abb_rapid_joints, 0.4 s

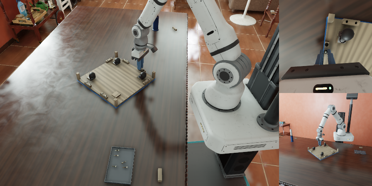R joints 49 37 114 0 29 167, 378 -363 35, 0 0 -100, 59 81 0, 13. Torso joints 455. Base. Camera 486 645 776, -7 -73 -68, -99 10 0
MoveAbsJ [48.8,36.6,114.3,0.2,29.2,167.0], vmax, fine, tool0;
g_MoveTo 12.8;
Set_torso [455.0];
Set_base [0.0,0.0,0.0];

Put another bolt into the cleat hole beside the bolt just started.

MoveAbsJ [48.7,36.2,114.4,0.2,29.5,167.1], vmax, fine, tool0;
g_MoveTo 12.7;
